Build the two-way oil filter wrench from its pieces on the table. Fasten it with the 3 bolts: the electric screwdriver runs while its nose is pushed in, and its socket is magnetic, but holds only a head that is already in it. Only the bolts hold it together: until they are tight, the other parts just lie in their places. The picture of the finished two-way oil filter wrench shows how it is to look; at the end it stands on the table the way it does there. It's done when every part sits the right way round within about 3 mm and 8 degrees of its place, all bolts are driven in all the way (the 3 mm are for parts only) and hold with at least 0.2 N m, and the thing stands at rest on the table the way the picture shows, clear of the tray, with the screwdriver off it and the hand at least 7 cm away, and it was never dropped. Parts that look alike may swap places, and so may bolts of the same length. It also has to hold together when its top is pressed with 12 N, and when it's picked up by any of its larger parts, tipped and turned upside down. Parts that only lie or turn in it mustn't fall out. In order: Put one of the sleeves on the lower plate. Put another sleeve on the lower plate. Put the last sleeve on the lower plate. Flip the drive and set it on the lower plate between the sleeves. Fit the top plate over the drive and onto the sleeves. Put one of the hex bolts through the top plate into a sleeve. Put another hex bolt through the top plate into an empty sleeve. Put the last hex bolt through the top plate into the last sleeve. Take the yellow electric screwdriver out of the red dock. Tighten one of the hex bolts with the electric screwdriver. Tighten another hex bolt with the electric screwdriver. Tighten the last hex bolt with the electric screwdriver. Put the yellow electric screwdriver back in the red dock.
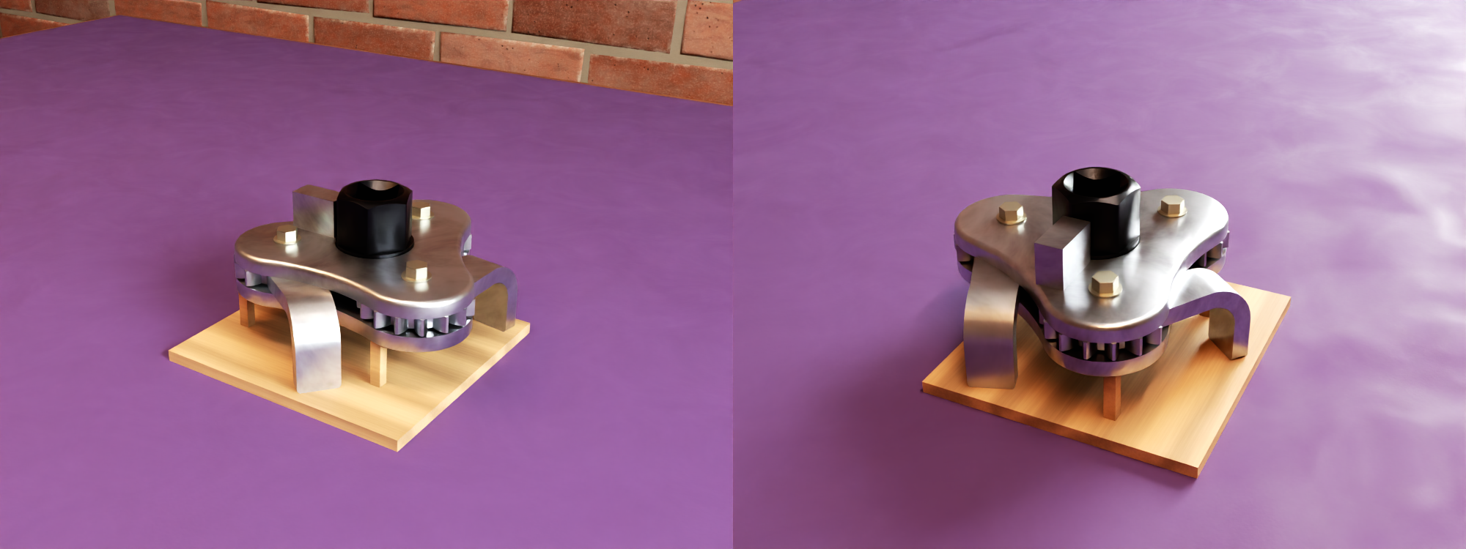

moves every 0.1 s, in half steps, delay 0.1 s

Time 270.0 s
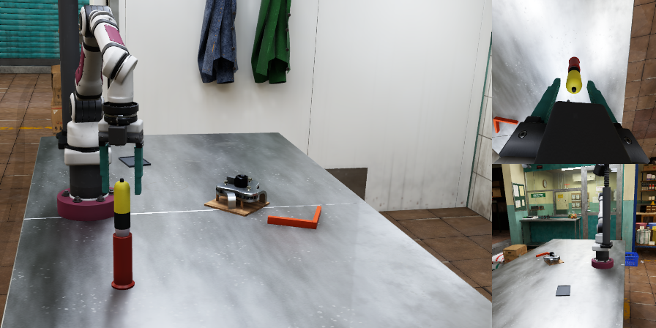C516 R448609556500600500400500502053

hold
hold
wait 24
R500502500
R500512500
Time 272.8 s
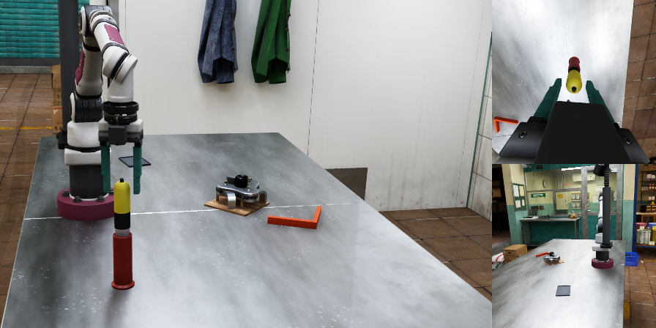C516 R448609556500600500400500502048

R500522500
R500528500
R501528502
R498524501
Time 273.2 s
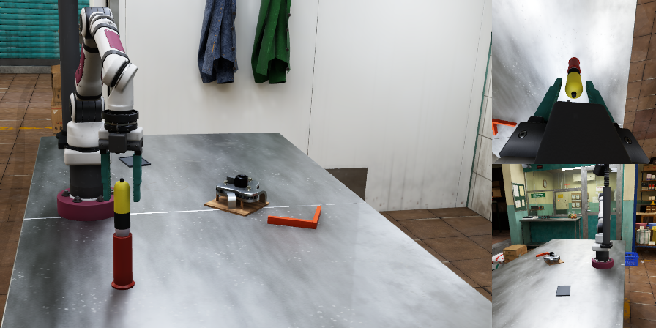C516 R448614556500600500400500502048

R498520501
R500516500
R502512499
R500506500
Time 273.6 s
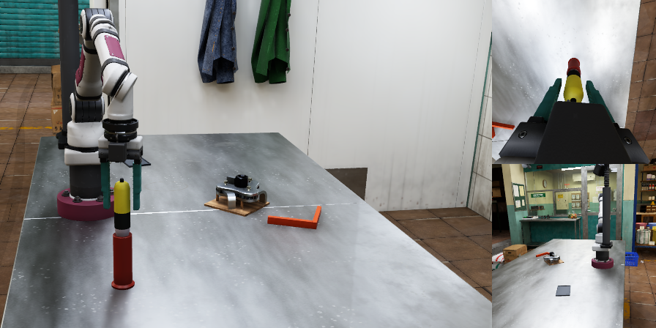C516 R448618556500600500400500502048

R500502500
hold
R500500500500500500460
R500500500500500500460
R500500500500500500460
hold
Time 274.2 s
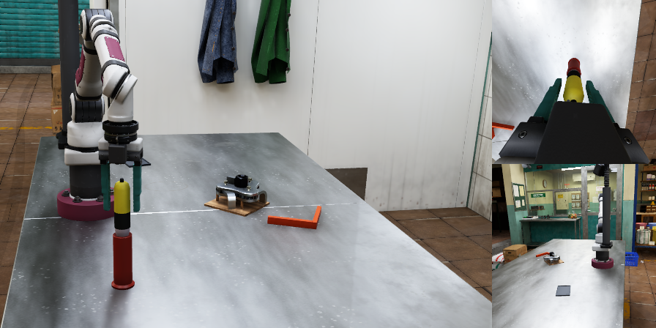C516 R448618556500600500400500502048

R500500500500500500467
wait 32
R500498500
R500480500
R500456500
